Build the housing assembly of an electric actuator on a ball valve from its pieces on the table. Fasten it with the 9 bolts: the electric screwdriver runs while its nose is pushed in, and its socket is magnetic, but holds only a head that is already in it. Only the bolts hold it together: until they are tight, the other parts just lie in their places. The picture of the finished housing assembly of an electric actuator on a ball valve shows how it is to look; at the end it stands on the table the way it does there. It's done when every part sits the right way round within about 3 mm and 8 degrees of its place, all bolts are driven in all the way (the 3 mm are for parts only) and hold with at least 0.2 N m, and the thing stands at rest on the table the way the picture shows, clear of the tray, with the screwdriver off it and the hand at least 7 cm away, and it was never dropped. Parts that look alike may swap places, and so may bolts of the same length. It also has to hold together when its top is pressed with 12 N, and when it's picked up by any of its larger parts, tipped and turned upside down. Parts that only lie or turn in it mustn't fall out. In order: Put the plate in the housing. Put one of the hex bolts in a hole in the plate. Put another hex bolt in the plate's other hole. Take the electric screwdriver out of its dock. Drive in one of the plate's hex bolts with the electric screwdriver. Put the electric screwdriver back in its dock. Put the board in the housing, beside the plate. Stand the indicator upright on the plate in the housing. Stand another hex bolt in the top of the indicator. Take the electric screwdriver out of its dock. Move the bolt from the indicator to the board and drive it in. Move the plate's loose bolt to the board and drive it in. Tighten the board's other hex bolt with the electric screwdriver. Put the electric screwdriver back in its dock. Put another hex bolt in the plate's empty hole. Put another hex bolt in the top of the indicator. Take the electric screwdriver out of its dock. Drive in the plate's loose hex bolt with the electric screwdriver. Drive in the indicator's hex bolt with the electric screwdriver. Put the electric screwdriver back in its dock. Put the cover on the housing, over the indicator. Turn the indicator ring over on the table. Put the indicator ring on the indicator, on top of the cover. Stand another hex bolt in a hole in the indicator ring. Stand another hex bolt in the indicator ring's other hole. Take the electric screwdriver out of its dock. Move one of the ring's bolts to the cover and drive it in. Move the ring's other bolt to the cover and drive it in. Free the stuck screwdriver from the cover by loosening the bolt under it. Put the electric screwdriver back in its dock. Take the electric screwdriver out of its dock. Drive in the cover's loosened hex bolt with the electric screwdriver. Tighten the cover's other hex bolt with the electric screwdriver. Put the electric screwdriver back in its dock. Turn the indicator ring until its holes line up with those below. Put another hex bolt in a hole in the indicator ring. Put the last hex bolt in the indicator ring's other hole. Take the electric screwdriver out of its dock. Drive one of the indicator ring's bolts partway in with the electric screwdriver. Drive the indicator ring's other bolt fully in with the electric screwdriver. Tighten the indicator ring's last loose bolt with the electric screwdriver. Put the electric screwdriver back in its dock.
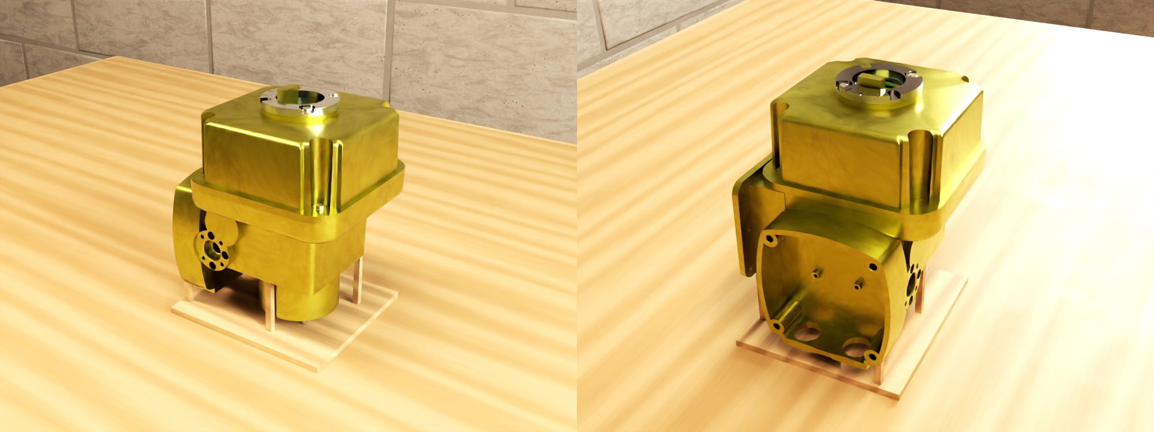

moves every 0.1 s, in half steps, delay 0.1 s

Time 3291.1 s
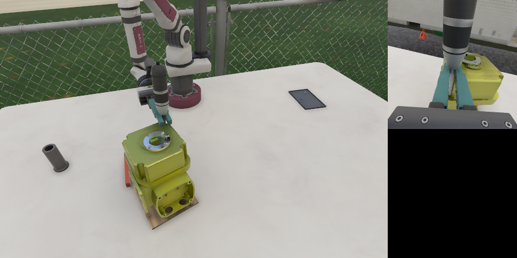C541 R479590360538515409408495461009

hold
hold
hold
hold
hold
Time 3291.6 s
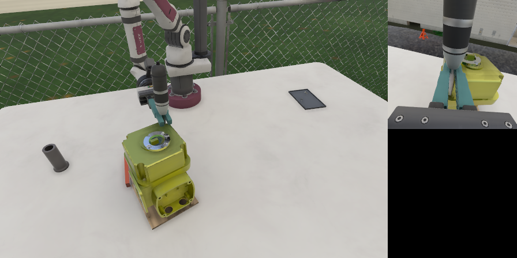C541 R479590360538515409408494461009

hold
hold
hold
hold
hold
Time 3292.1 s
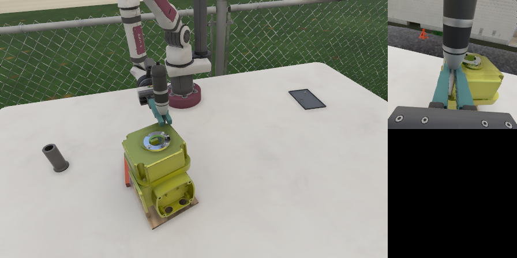C541 R479590360538515409408494461009

hold
hold
hold
hold
hold
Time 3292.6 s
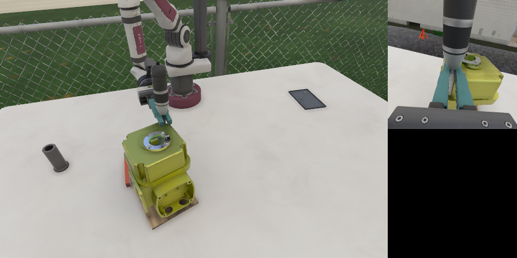C541 R479590360538515409408495461009

hold
hold
hold
hold
hold
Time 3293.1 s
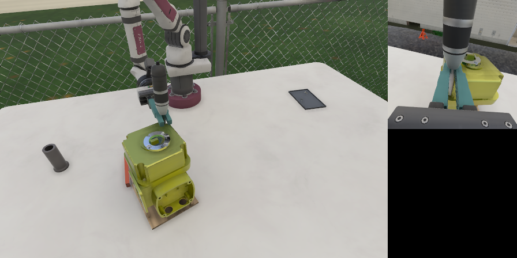C541 R479590360538515408408494461009

hold
hold
hold
hold
hold
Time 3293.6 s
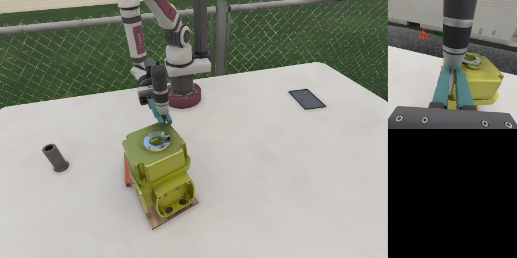C541 R479590360538515408408494461009

hold
hold
hold
hold
hold
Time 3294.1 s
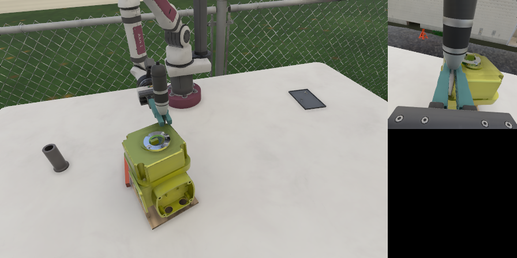C541 R479590360538515408408494461009

hold
hold
hold
hold
hold
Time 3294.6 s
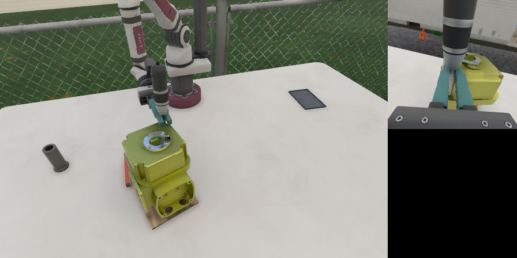C541 R479590360538515408408494461009

hold
hold
hold
hold
hold
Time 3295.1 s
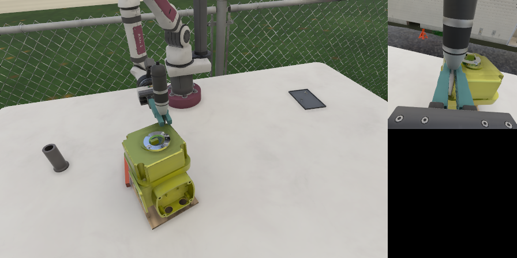C541 R479590360538515409408495461009

hold
hold
hold
hold
hold
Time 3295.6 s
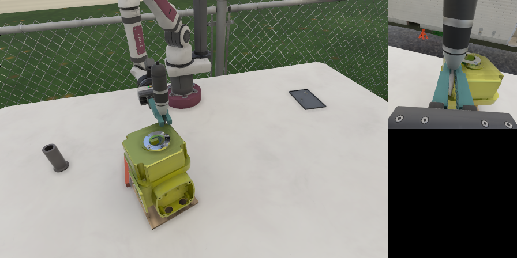C541 R479590360538515409408494461009

hold
hold
R500500500
hold
R502500499
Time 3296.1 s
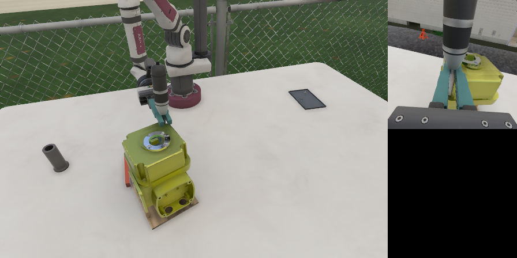C541 R479590360538515409408495461009

R503500501
R503502501
hold
R502502499
hold
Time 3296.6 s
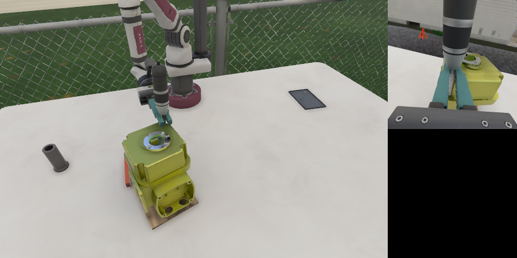C541 R479590360537515408408494461009

hold
hold
hold
hold
hold
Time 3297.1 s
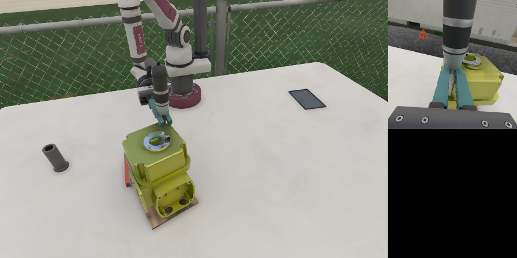C541 R479590360538515409408495461009

hold
hold
hold
hold
hold
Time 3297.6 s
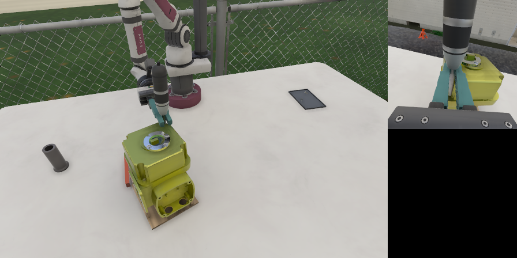C541 R479590360537515408408494461009

hold
hold
hold
hold
hold
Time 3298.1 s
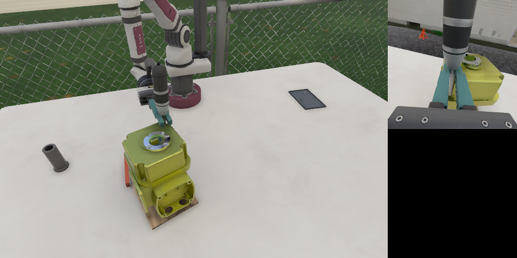C541 R479590360538515409408495461009

hold
hold
hold
R501500502
hold
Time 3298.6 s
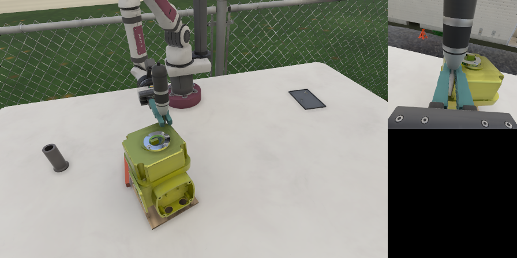C541 R479590360538515409408494461009

R503500501
hold
R502500504
R501502502
R500502500
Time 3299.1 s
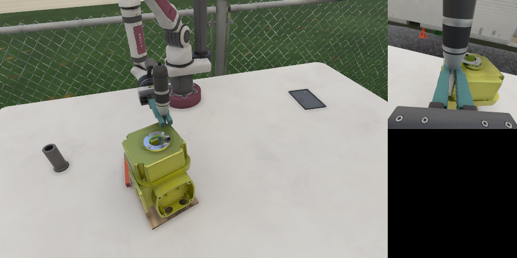C541 R479590360537515408408494461009

hold
hold
R501502502
hold
hold
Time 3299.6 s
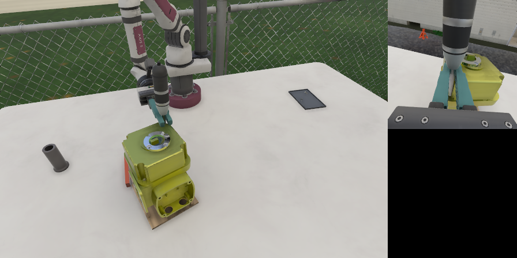C541 R479590360538515409408494461009

hold
hold
hold
hold
hold
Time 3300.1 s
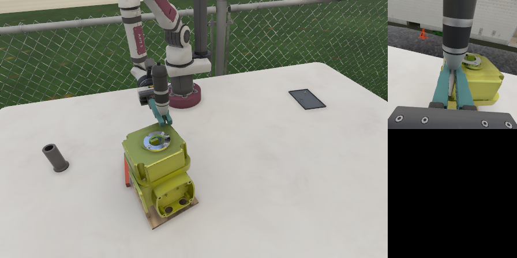C541 R479590360537515408408494461009

hold
hold
hold
hold
hold
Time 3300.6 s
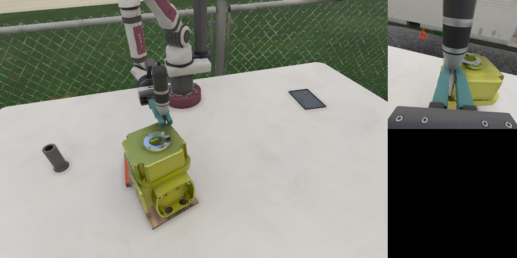C541 R479590360537515408408494461009

hold
hold
hold
R501500502
R503498501
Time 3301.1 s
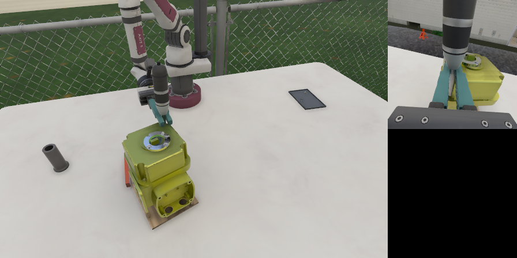C541 R479590360538515409408494461009

hold
R503500501
hold
hold
hold
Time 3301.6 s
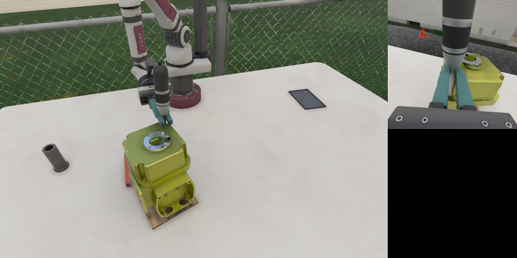C541 R480590360537515409408494461009

R502502499
R501502502
hold
hold
hold
